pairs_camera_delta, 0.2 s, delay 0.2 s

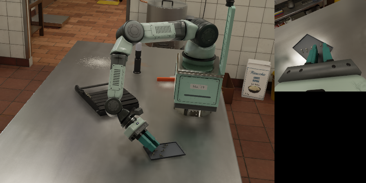R 66 216 1528, 72 68 -14, -48 34 -81, 20. Camera 874, 6 -90 -42

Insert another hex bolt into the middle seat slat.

position x=+3 y=+2 z=-1 rotation rx=+0.1 ry=+0.0 rz=+0.1 grip=-5
